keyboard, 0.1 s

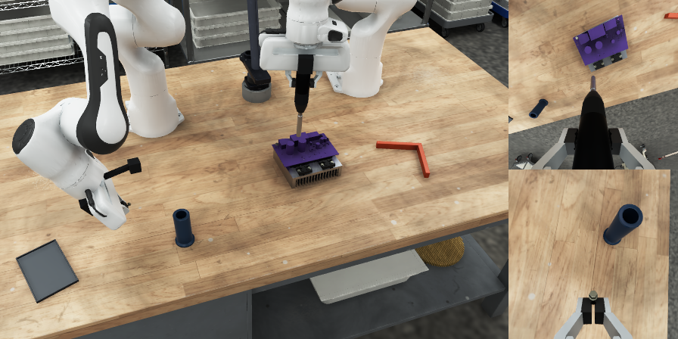R -303 799 740, 47 87 15, 43 -7 -90, 3. L 113 593 943, 0 100 -9, 100 0 -4, 34. Camera 917, 0 68 74, 100 0 0

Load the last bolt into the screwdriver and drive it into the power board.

R> d21 r3 w5 i1 l3 z2 L> d7 f1 s16 x34
